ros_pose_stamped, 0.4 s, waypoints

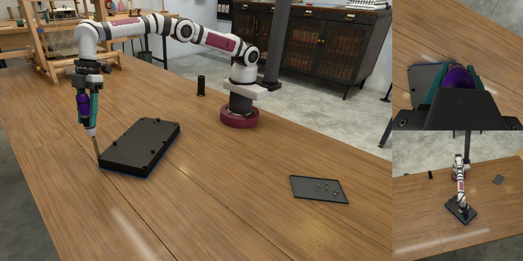R 615 -80 178, 26 13 -96, 38 -92 -2, 34. Camera 803 615 538, -57 -64 -52, -75 66 1
pose: {position: {x: 0.6152, y: -0.0801, z: 0.1784}, orientation: {x: -0.970, y: -0.191, z: -0.144, w: 0.038}}
gripper: {position: 0.0345}

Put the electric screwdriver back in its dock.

pose: {position: {x: 0.5895, y: -0.1134, z: 0.1996}, orientation: {x: -0.977, y: -0.141, z: -0.161, w: 0.023}}
gripper: {position: 0.0245}
